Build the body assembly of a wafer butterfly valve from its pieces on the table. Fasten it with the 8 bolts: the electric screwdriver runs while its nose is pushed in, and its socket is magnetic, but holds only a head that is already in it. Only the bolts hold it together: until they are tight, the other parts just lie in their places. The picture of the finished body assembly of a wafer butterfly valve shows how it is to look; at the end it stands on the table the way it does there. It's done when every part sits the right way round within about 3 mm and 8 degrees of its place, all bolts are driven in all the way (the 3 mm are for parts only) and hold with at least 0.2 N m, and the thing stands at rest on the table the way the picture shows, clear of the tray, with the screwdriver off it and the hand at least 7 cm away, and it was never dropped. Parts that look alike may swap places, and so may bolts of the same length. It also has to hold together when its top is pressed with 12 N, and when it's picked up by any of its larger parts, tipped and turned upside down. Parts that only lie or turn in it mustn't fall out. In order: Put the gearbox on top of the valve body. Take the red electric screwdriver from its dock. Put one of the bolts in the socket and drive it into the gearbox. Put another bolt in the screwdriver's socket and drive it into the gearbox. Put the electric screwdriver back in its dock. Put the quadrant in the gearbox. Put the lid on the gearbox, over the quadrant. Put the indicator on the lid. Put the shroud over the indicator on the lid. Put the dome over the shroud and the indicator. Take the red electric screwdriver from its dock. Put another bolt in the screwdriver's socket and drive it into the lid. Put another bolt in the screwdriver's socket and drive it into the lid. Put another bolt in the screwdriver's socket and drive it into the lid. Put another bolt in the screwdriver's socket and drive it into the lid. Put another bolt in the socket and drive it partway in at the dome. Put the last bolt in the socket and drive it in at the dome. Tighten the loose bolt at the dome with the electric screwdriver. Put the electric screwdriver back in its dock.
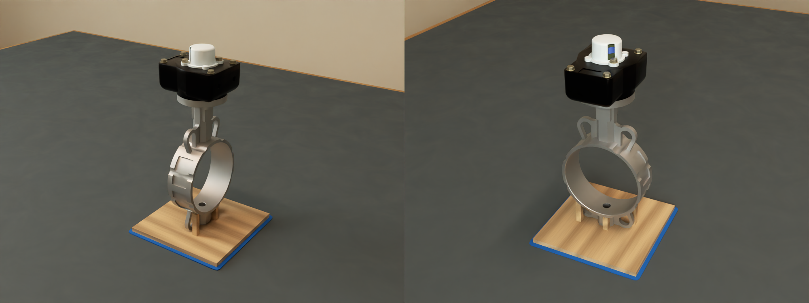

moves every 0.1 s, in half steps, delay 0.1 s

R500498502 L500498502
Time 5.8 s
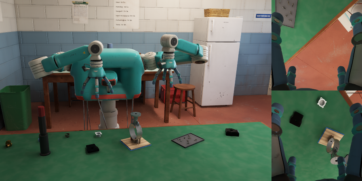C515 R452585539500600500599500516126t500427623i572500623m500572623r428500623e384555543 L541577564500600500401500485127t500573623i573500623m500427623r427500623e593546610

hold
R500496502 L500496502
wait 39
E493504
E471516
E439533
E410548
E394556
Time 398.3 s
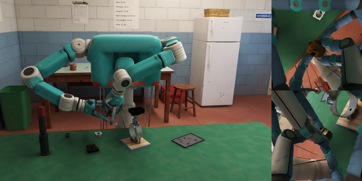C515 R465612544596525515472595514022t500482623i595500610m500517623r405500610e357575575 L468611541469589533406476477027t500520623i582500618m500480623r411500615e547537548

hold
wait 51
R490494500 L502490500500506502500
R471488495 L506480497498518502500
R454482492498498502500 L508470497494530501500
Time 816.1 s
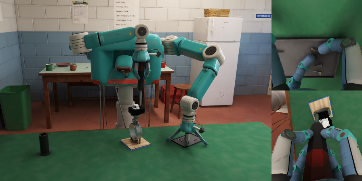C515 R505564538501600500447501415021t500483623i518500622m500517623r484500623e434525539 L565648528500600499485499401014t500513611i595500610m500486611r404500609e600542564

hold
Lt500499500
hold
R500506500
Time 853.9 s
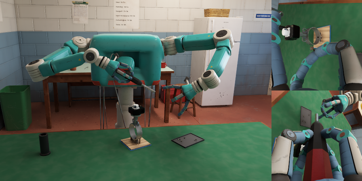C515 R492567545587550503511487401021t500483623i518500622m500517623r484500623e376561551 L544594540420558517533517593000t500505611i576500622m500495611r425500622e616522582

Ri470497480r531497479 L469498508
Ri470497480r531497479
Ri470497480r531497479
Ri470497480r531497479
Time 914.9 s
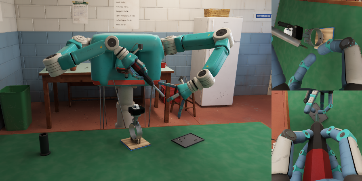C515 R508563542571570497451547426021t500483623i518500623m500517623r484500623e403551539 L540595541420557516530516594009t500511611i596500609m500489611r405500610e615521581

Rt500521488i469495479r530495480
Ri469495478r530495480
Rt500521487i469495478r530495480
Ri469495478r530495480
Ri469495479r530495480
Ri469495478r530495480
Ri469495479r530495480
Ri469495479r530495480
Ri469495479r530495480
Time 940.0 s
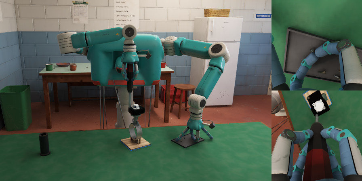C515 R493565531501600500431501427021t500483623i518500622m500517623r484500623e421525537 L576649538500600500516500401000t500506610i595500610m500494610r406500611e608539571

R500506502i470495480m499471481r530495480 Li495500504m500506497r502500502
Rt500520488i470495480m499471481r530495480 Lt500496498i495500504m500507496r503500502
Ri470495480m499471481r530495480 L502494502i496500503r503500503
Ri470495480m499471481r530495480 L502486502i497500502
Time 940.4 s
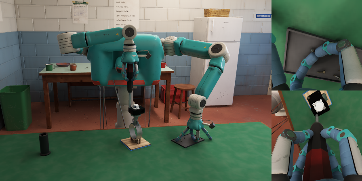C515 R493565531501600500432501427021t500483623i518500622m500518623r484500623e421525537 L576649538500600499516499401000t500506610i590500614m500494610r407500611e608539571

Rt500521488i470495480m499471481r530495480 L502480502t500495497i497500502m500507495r505500504
R498506502i470495480m499471481r530495480 L500478502t500495496i497500502m500508494
Ri470495480m499471481r530495480 L498482502t500494496i497500502m500509493
Rt500520488i470495480m499471481r530495480 Lt500494495i496500502m500510492
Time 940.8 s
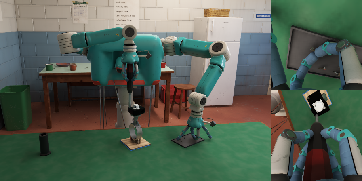C515 R493565531501600500431501427021t500483623i518500622m500518623r484500623e421525537 L576645538500600500516500401000t500505611i586500616m500494611r411500615e610537572

Ri470495480m499471481r530495480 Lt500493495m500511492
Ri470495480m499471481r530495480 Lt500493494i496500502m500512491r501500501
Rt500521488i470495480m499471481r530495480 Lt500492494i495500503m500512490r502500501
Ri470495480m499471481r530495480 Li494500503
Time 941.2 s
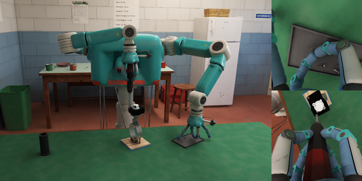C515 R493565531501600500431501427021t500483623i518500622m500518623r484500623e421525537 L576645538501600500517500401000t500505611i583500618m500494611r413500616e610536572

Ri470495480m499471481r530495480 L500498500r502500501
Rt500520488i470495480m499471481r530495480 Li496500502
Ri470495480m499471481r530495480
Ri470495480m499471481r530495480 Lr497500498
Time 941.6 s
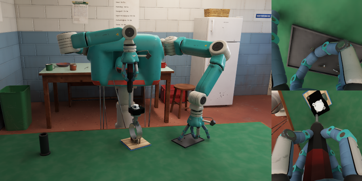C515 R493565531501600500431501427021t500483623i518500622m500518623r484500623e421525537 L576645538501600500516500401000t500505611i576500621m500494611r419500620e610537572

Rt500521488i470495480m499471481r530495480
Ri470495480m499471481r530495480
Ri470495480m499471481r530495480 Lm500513489
Rt500520488i470495480m499471481r530495480
Ri470495480m499471481r530495480
Ri470495480m499471481r530495480
Rt500521488i470495480m499471481r530495480
Ri470495480m499471481r530495480
Ri470495480m499471481r530495480
Rt500520488i470495480m499471481r530495480
Ri470495480m499471481r530495480
Ri470495480m499471481r530495480
Rt500521488i470495480m499471481r530495480
Ri470495480m499471481r530495480
Ri470495480m499471481r530495480
Rt500520488i470495480m499471481r530495480
Ri470495480m499471481r530495480
Ri470495480m499471481r530495480
Rt500521488i470495480m499471481r530495480
Ri470495480m499471481r530495480
Ri470495480m499471481r530495480
Rt500520488i470495480m499471481r530495480
Ri470495480m499471481r530495480
Ri470495480m499471481r530495480
Rt500521488i470495480m499471481r530495480
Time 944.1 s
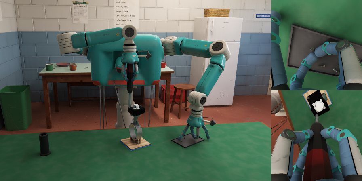C515 R493565531501600500431501427021t500483623i518500622m500518623r484500623e421525537 L576645538501600500517500401000t500505611i576500622m500494611r418500619e610537572

Ri470495480m499471481r530495480
Ri470495480m499471481r530495480
Rt500520488i470495480m499471481r530495480
Ri470495480m499471481r530495480
Ri470495480m499471481r530495480
R500496502t500521488i470495480m499471481r530495480 L502484502
R500480500i470495480m499471481r530495480 L502460502
R500462502i470495480m499471481r530495480e501470504 L498444500504492499500
R501440506500498498500t500522487i470495480r530495480e497446509 L492444501510482500500
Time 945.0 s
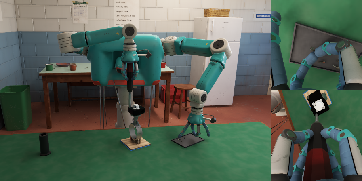C515 R493562531501600500431501427021t500483623i518500622m500518623r484500623e421523537 L577638538501600501519501402000t500505611i576500622m500494611r417500619e611532574

R500442510495494493500i470495480m499471480r530495479 L487452504514474502500
R496466513491486483500i470495480m499471480r530495479 L484466503517468503500
R494490513488478476500t500521487i470495480m499471480r530495479 L484474499519466503500
R494502513487476474500i470495480m499471480r530495479 L482476501518468501500
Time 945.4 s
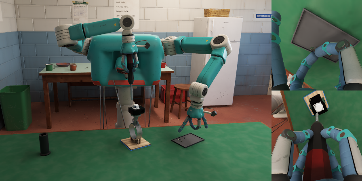C515 R492555533512599495439503421021t500483623i518500622m500518623r484500623e415518538 L574631538498599513540513409000t500505611i576500622m500494611r417500619e610529573

R499508516487478474500t500522487i470495480m499471480r530495479 L482474501518468501500
R499508516487478474500i470495480r530495480e455542498 L486476500518468501500
R497508515487476474500i470495480m499471480r530495479 L486478498516466501500e490496490
R494510513487476474500t500521487i470495480m499471480r530495479e454542502 L486478500516466501500
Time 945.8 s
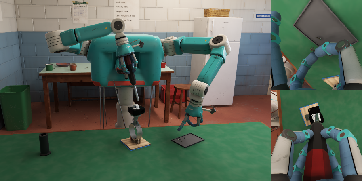C515 R493558536530595490452506412021t500483623i518500622m500518623r484500623e408524537 L571627539493597524558523422000t500505611i576500622m500494611r417500619e609529572

R497508515487478474500i470495480m499471480r530495479 L484476501517468503500
R495514517488478476500i470495480m499471480r530495479 L485480505519468503500
R497506515487478474500t500522487i470495480m499471480r530495479 L486476498518468501500
R497510517487478474500i470495480m499471480r530495479 L484476501518468501500e490496492
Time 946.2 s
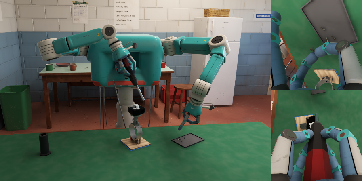C515 R492561538552585488471504404021t500483623i518500622m500518623r484500623e395535539 L567622538484592534576534445000t500505611i576500622m500494611r417500619e607530570

R499510516487478474500t500521487i470495480m499471480r530495479 L486476500516468501500
R499510516487476474500i470495480r530495480 L488476502516468501500
R497510515487476474500i470495480m499471480r530495479 L486476502519466503500
R496508513487478474500i470495480m499471480r530495479 L486476500519466503500
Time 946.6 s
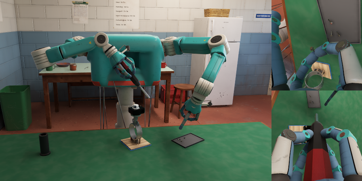C515 R492563542569572491488499401021t500483623i518500622m500518623r484500623e386546542 L564618539473587541586540470000t500505611i576500622m500494611r417500619e606529569

R496508513487478474500i470495480m499471480r530495479 L488476500516468501500
R496508513487478474500i470495480m499471480r530495479 L490478502516468501500
R496510513488478476500i470495480m499471480r530495479 L489478504519468503500
R496510511488480478500i470495480r530495480 L487478504519466503500
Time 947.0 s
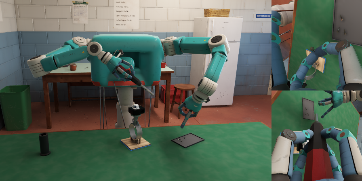C515 R492566544582557498504490401021t500483623i518500622m500518623r484500623e379557548 L561613539462581545590544497000t500505611i576500622m500494611r417500619e607529570

R497506509491486483500i470495480r530495480 L486480502516466501500
Ri470495480r530495480 L486480500516468501500
R499496504500498498500i470495480r530495480 L486480502518468501500
Ri470495480m499471480r530495479 L486478502519468503500
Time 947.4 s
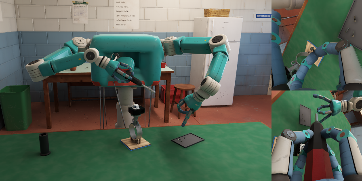C515 R492567545586551501509486401021t500483623i518500622m500518623r484500623e377560550 L558610539452576544588543521000t500505611i576500622m500494611r417500619e608529571

Ri470495480m499470480r530495479 L485478505517466503500
R500494502i470495480m499470480r530495479 L484476503516466501500
Rt500521488i470495480m499470480r530495479 L484476503518468501500
Ri470495480m499470480r530495479 L484476503517468503500
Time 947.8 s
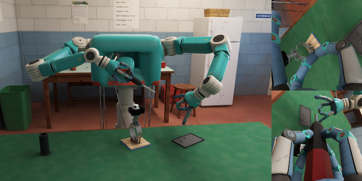C515 R492567545586551501509486401021t500483623i518500622m500518623r484500623e377560550 L554605539439569540577539551000t500505611i576500622m500494611r417500619e610528573

Ri470495480m499470480r530495479 L485476505517468503500
Ri470495480m499470480r530495479 L487476504516468501500
Rt500521487i470495480m499471480r530495479 L487476504518468501500
Ri470495480m499471480r530495479 L484478503518466501500
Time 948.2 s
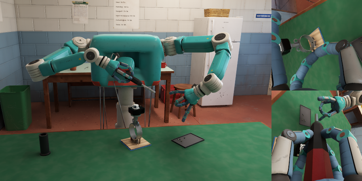C515 R492567545586551501509486401021t500483623i518500622m500518623r484500623e377560550 L550601539430563532562532572000t500505611i576500622m500494611r417500619e613526577

Ri470495480m499470480r530495479 L484478503517466503500
Ri470495480m499470480r530495479 L487476504517468503500
Ri470495480m499470480r530495479 L483476505518468501500
Ri470495480m499470480r530495480 L474478505516468501500
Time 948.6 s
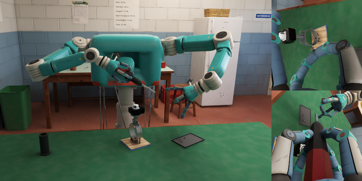C515 R492567545586551501509486401021t500483623i518500622m500518623r484500623e377560550 L547597540423559523544523587000t500505611i576500622m500494611r417500619e615524580

Ri470495480m499470480r530495480 L467484508513476502500
Ri470495480m499470480r530495479 L461492511506488501500
Ri470495480m499470480r530495479 L469498510
Rt500521488i470495480m499470480r530495479 L485498505
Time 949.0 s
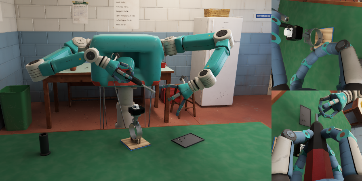C515 R492567545586551501509486401021t500483623i518500622m500518623r484500623e377560550 L540595541420557516530516594000t500505611i576500622m500494611r417500619e616522582

Ri470495480m499470480r530495479
Ri470495480m499470480r530495480
Ri470495480m499470480r530495480
Rt500521487i470495480m499470480r530495479
Ri470495480m499470480r530495479
Ri470495480m499470480r530495479
Ri470495480m499470480r530495479
Ri470495480m499470480r530495480
Rt500521488i470495480m499470480r530495480
Ri470495480m499470480r530495479
Ri470495480m499470480r530495479
Ri470495480m499470480r530495480
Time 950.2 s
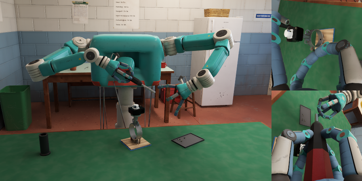C515 R492567545586551501509486401021t500483623i518500622m500518623r484500623e377560550 L539595541420557516531516594000t500505611i576500622m500494611r417500619e616522581

Rt500521487i470495480m499470480r530495479
Ri470495480m499470480r530495479
Ri470495480m499470480r530495479 Lt500493494
Ri470495480m499470480r530495479
Rt500521488i470495480m499470480r530495480
Ri470495480m499470480r530495480
Ri470495480m499470480r530495480
Ri470495480m499470480r530495480
Rt500521487i470495480m499470480r530495479
Ri470495480m499470480r530495479
Ri470495480m499470480r530495479
Ri470495480m499470480r530495479
Rt500521488i470495480m499470480r530495480
Ri470495480m499470480r530495480
Ri470495480m499470480r530495480
Ri470495480m499470480r530495480
Ri470495480m499470480r530495479
Rt500521487i470495480m499470480r530495479
Ri470495480m499470480r530495479
Ri470495480m499470480r530495479
Ri470495480m499470480r530495480
Rt500521488i470495480m499470480r530495480
Ri470495480m499470480r530495479
Ri470495480m499470480r530495479
Ri470495480m499470480r530495480
Ri470495480m499470480r530495480
Ri470495480m499470480r530495479
Rt500521487i470495480m499470480r530495479 Lm500513488
Ri470495480m499470480r530495479
Ri470495480m499470480r530495480
Ri470495480m499470480r530495480
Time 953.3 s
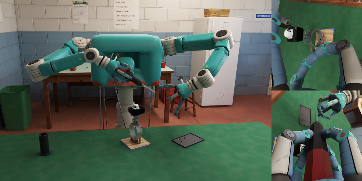C515 R492567545586551501509486401021t500483623i518500622m500518623r484500623e377560550 L539595541420557516531516594000t500505611i576500622m500494611r417500619e616522581

Rt500521488i470495480m499470480r530495479
Ri470495480m499470480r530495479
Ri470495480m499470480r530495479
Ri470495480m499470480r530495480
Ri470495480m499470480r530495480
Ri470495480m499470480r530495480
Ri470495480m499470480r530495479
Ri470495480m499470480r530495479
Ri470495480m499470480r530495479
Ri470495480m499470480r530495480
Ri470495480m499470480r530495480
R508494501496498503500i470495480m499470480r530495480
R524488498490492510500i470495480m499470480r530495479
R540482495487488517500i470495480m499470480r530495479
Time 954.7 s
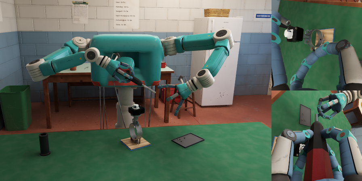C515 R493567545585552501511485402021t500483623i518500622m500518623r484500623e377560550 L539595541420557516531516594000t500505611i576500622m500494611r417500619e616522581

R547478490485486521500i470495480m499470480r530495480 L500498502
R547476488483486521500i470495480m499470480r530495480
R545476490483486519500t500521487i470495480m499470480r530495479
R540482495484490515500i470495480m499470480r530495479
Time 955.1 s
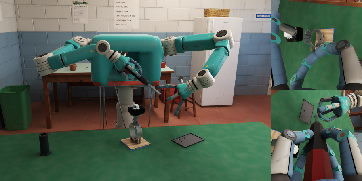C515 R503563542576565503524476406021t500483623i518500622m500518623r484500623e391551541 L539595541420557516531516594000t500505611i576500622m500494611r417500619e616522581

R531494503488498510500i470495480m499470480r530495479
R517498507492502503500i470495480m499470480r530495480
R507496505t500521488i470495480m499470480r530495480
Ri470495480m499470480r530495479
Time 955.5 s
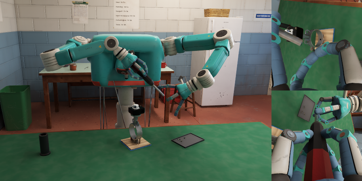C515 R508563542572569500528471408021t500483623i518500622m500518623r484500623e400545538 L539595541420557516531516594000t500505611i576500622m500494611r417500619e616522581

Ri470495480m499470480r530495479
Ri470495480m499470480r530495479
Ri470495480m499470480r530495480
Ri470495480m499470480r530495480
Ri470495480m499470479r530495479
Ri470495480m499470479r530495479
Ri470495480m499470479r530495479
Ri470495480m499470480r530495480
Ri470495480m499470480r530495480
Ri470495480m499470479r530495479
Ri470495480m499470479r530495479
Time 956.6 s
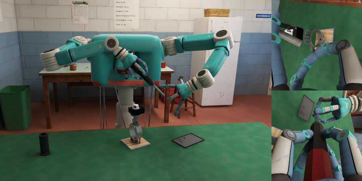C515 R508563542572569500527471408021t500483623i518500622m500518623r484500623e400545538 L539595541420557516531516594000t500505611i576500622m500494611r417500619e616522581

Ri470495480m499470479r530495479
Ri470495480m499470480r530495480
Ri470495480m499470480r530495480
Ri470495480m499470479r530495479
Ri470495480m499470479r530495479
Ri470495480m499470479r530495479
Ri470495480m499470479r530495479
Ri470495480m499470479r530495479
Ri470495480m499470479r530495479
Ri470495480m499470479r530495479
Ri470495480m499470479r530495479
Ri470495480m499470479r530495479
Ri470495480m499470479r530495479 Lt500493495
Ri470495480m499470479r530495479
Ri470495480m499470479r530495479
Ri470495480m499470479r530495479
Ri470495480m499470479r530495479
Ri470495480m499470479r530495479
Ri470495480m499470479r530495479
Ri470495480m499470479r530495479 L498494502
Ri470495480m499470479r530495479 L496490503
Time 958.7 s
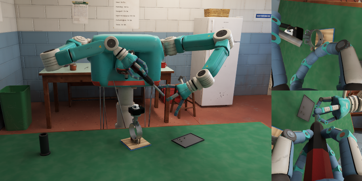C515 R508563542572569500527471408021t500483623i518500622m500518623r484500623e400545538 L539595541420557516531516594000t500505611i576500622m500494611r417500619e616522581

Ri470495480m499470479r530495479 L494488501
Ri470495480m499470479r530495479 L492488501
Ri470495480m499470479r530495479 L492488503
Ri470495480m499470479r530495479 L496488503e497490496
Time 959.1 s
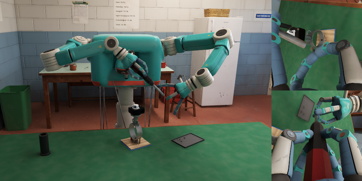C515 R508563542572569500527471408021t500483623i518500622m500518623r484500623e400545538 L538593541420557516531516594000t500505611i576500622m500494611r417500619e615521581

Ri470495480m499470479r530495479 L498490502
Ri470495480m499470479r530495479 L496494503
Ri470495480m499470479r530495479 L496498503
Ri470495480m499470479r530495479
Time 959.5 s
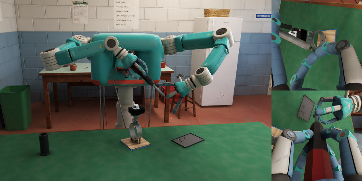C515 R508563542572569500527471408021t500483623i518500622m500518623r484500623e400545538 L537592541420557516531516594000t500505611i576500622m500494611r417500619e615520581

Ri470495480m499470479r530495479 L498494500
Ri470495480m499470479r530495479 L498492500
Ri470495480m499470479r530495479
Ri470495480m499470479r530495479 L498494502
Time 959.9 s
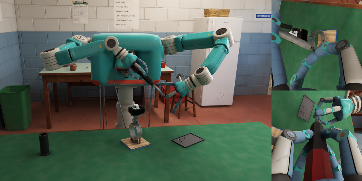C515 R508563542572569500527471408021t500483623i518500622m500518623r484500623e400545538 L537592541420557516531516594000t500505611i576500622m500494611r417500619e615520580

Ri470495480m499470479r530495479 L496496503
Ri470495480m499470479r530495479 L500496502
Ri470495480m499470480r530495480 L500496502
Ri470495480m499470479r530495479
Rt500521487i470495480m499470479r530495479
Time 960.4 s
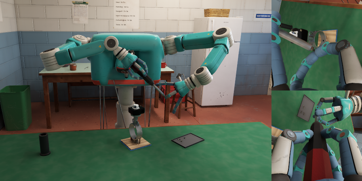C515 R508563542572569500527471408021t500483623i518500622m500518623r484500623e400545538 L537592541420557516531516594000t500505611i576500622m500494611r417500619e615520580

Ri470495480m499470479r530495479
Ri470495480m499470479r530495479
Ri470495480m499470479r530495479
Rt500521488i470495480m499470480r530495479
Ri470495480m499470480r530495479
Ri470495480m499470480r530495479
Ri470495480m499470479r530495479
Ri470495480m499470479r530495479
Ri470495480m499470479r530495479
Ri470495480m499470479r530495479
Ri470495480m499470479r530495479
Ri470495480m499470479r530495479
Ri470495480m499470479r530495479
Ri470495480m499470479r530495479
Ri470495480m499470479r530495479
Ri470495480m499470479r530495479
Ri470495480m499470479r530495479
Ri470495480m499470479r530495479
Ri470495480m499470479r530495479
Ri470495480m499470479r530495479
Ri470495480m499470479r530495479
Ri470495480m499470479r530495479
Ri470495480m499470479r530495479
Ri470495480m499470479r530495479
Ri470495480m499470479r530495479
Ri470495480m499470479r530495479
Ri470495480m499470479r530495479
Ri470495480m499470479r530495479
Ri470495480m499470479r530495479
Ri470495480m499470479r530495479
Ri470495480m499470479r530495479
Ri470495480m499470479r530495479
Ri470495480m499470479r530495479
Ri470495480m499470479r530495479
Ri470495480m499470479r530495479 L498496502
Ri470495480m499470479r530495479
Ri470495480m499470480r530495480 L496494503
Ri470495480m499470480r530495480
Ri470495480m499470480r530495480 L500496502
Ri470495480m499470479r530495479
